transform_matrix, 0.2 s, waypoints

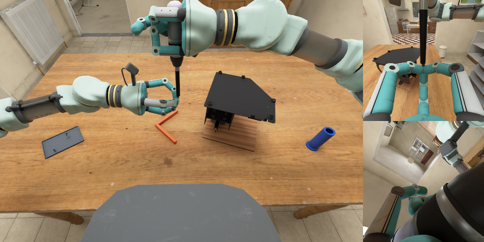R 433 84 476, 0 100 -1, -99 0 -10, 2, tips 0 0 136, -5 -3 83, 13 -16 81. L 442 3 288, 0 -100 -10, -86 -5 50, 0, tips 0 8 132, 7 -4 132, -6 -4 131. Base. Camera 103 0 613, 63 -1 -77, -1 -100 0
right matrix: 0.100 -0.995 -0.001 0.433 -0.010 -0.002 1.000 0.084 -0.995 -0.100 -0.010 0.476; gripper: 0.002; thumb: 0.000 0.000 0.136; index: -0.005 -0.003 0.083; middle: 0.013 -0.016 0.081
left matrix: 0.503 -0.864 0.001 0.442 -0.085 -0.051 -0.995 0.003 0.860 0.501 -0.100 0.288; gripper: 0.000; thumb: 0.000 0.008 0.132; index: 0.007 -0.004 0.132; middle: -0.006 -0.004 0.131
base: 0.000 0.000 0.000

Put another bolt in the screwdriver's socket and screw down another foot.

right matrix: 0.101 -0.995 -0.001 0.433 -0.016 -0.002 1.000 0.084 -0.995 -0.101 -0.016 0.474; gripper: 0.004; index: 0.010 0.018 0.023; middle: -0.021 0.002 0.021
left matrix: 0.503 -0.864 0.001 0.442 -0.085 -0.051 -0.995 0.003 0.860 0.500 -0.099 0.288; thumb: 0.000 0.005 0.131; index: 0.003 -0.001 0.129; middle: -0.003 -0.002 0.130
